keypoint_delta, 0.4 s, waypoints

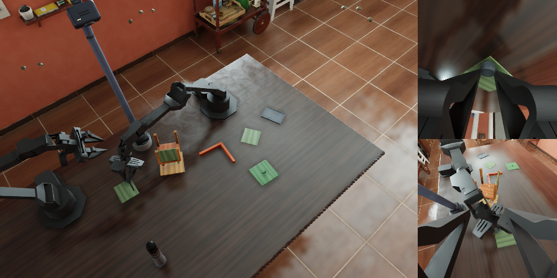R -452 996 672, 70 63 33, 43 -1 -91, 50. L -410 1243 652, -12 87 -47, 98 3 -21, 20. Camera 1317, -3 82 57, 100 3 0

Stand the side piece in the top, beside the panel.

R500499500498501504502501496 L500498500494500501503500499
